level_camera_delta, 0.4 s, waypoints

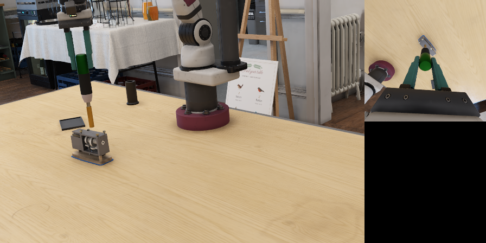R -283 235 1312, 0 100 1, -100 0 -4, 30. Camera 505, -3 30 95, 100 9 0

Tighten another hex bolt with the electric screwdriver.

R517503475499499500470
